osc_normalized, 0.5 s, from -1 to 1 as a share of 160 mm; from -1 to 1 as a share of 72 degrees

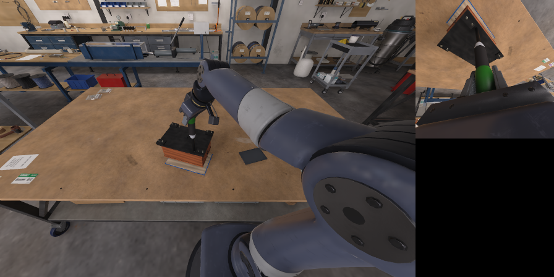R 451 225 367, 32 39 -86, -76 64 0, 35. Base. Head 0 45. Camera 21 154 698, 70 0 -71, 0 -100 0

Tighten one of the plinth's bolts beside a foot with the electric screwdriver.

[0.000, 0.000, -0.005, 0.000, 0.000, 0.000, 0.99, 0.000, 0.000, 0.000, 0.000, 0.000]
